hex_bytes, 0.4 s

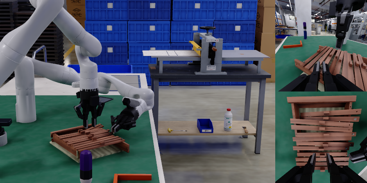R -196 545 1656, -1 100 0, 82 0 57, 28. L -90 590 1712, -45 17 -88, -90 -8 44, 6. Camera 669, 0 24 97, 100 0 0

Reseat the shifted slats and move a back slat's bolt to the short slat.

800800800800800800AB97BB7FB81C800800800FFF
